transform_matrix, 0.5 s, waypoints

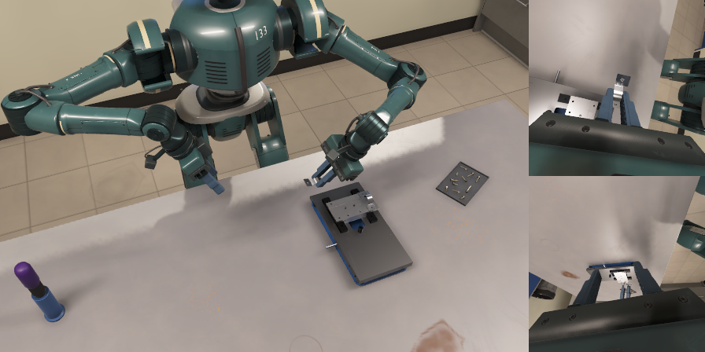R 380 -154 239, 16 45 -88, -99 3 -17, 58. L 405 113 158, -19 -48 -86, -97 -6 25, 13. Base. Camera 1115 -304 1091, -62 23 -75, 36 93 0
right matrix: 0.048 -0.985 0.163 0.380 -0.891 0.031 0.454 -0.154 -0.452 -0.167 -0.876 0.239; gripper: 0.058
left matrix: 0.172 -0.967 -0.187 0.405 -0.876 -0.063 -0.477 0.113 0.450 0.246 -0.859 0.158; gripper: 0.013
base: 0.000 0.000 0.000

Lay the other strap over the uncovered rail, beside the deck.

right matrix: 0.278 -0.953 0.116 0.398 -0.919 -0.229 0.320 -0.274 -0.279 -0.196 -0.940 0.250
left matrix: -0.656 -0.748 -0.105 0.427 -0.712 0.659 -0.243 0.130 0.251 -0.085 -0.964 0.137; gripper: 0.000
